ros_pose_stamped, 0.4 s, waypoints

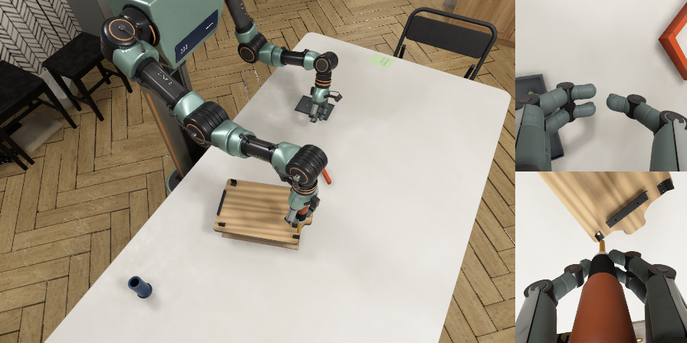R 674 -318 230, 0 -3 -100, 26 97 -3, 18, tips 0 -18 145, 12 17 147, -12 18 146. L 505 174 52, 10 -35 -93, -6 -94 34, 11, tips 0 14 130, 12 -13 131, -12 -13 131. Base. Camera 828 -720 1088, -32 45 -83, 86 51 -5
right_pose: {position: {x: 0.6737, y: -0.3183, z: 0.2302}, orientation: {x: 0.129, y: 0.991, z: -0.016, w: 0.004}}
right_gripper: {position: 0.0184}
right_thumb: {thumb_x: 0.0000, thumb_y: -0.0184, thumb_z: 0.1455}
right_index: {index_x: 0.0115, index_y: 0.0165, index_z: 0.1465}
right_middle: {middle_x: -0.0115, middle_y: 0.0176, middle_z: 0.1456}
left_pose: {position: {x: 0.5051, y: 0.1737, z: 0.0518}, orientation: {x: 0.983, y: -0.023, z: 0.053, w: 0.176}}
left_gripper: {position: 0.0106}
left_thumb: {thumb_x: 0.0000, thumb_y: 0.0144, thumb_z: 0.1297}
left_index: {index_x: 0.0115, index_y: -0.0134, index_z: 0.1308}
left_middle: {middle_x: -0.0115, middle_y: -0.0131, middle_z: 0.1310}
base: {forward: 0.0000, left: 0.0000, turn_left: 0.000}

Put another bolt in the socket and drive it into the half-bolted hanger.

right_pose: {position: {x: 0.6735, y: -0.3175, z: 0.2309}, orientation: {x: 0.129, y: 0.992, z: -0.016, w: 0.005}}
right_gripper: {position: 0.0038}
right_thumb: {thumb_x: 0.0000, thumb_y: 0.0145, thumb_z: 0.1266}
right_index: {index_x: 0.0115, index_y: -0.0074, index_z: 0.1352}
right_middle: {middle_x: -0.0115, middle_y: -0.0086, middle_z: 0.1335}
left_pose: {position: {x: 0.4102, y: 0.2738, z: 0.0515}, orientation: {x: 0.989, y: 0.146, z: 0.001, w: 0.000}}
left_gripper: {position: 0.0112}
left_thumb: {thumb_x: 0.0000, thumb_y: 0.0145, thumb_z: 0.1298}
left_index: {index_x: 0.0115, index_y: -0.0139, index_z: 0.1310}
left_middle: {middle_x: -0.0115, middle_y: -0.0132, middle_z: 0.1310}
base: {forward: -0.0001, left: 0.0000, turn_left: 0.000}
